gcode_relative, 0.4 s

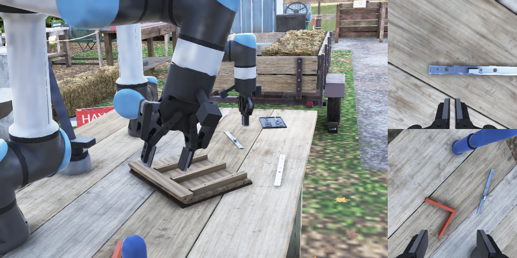R 541 -493 275, -29 -18 -94, -64 -69 33, 60. L 488 351 96, -1 -1 -100, -51 86 -1, 6. Camera 804 -1100 524, -32 90 -30, 95 32 -5

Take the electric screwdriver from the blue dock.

T1 G91 G1 X-11.2 Y-88.6 Z19.4 A-2.6 B-19.1 C11.7 S60.0
T2 G91 G1 X18.0 Y95.2 Z-6.7 A-0.2 B-0.2 C-6.1 S7.8
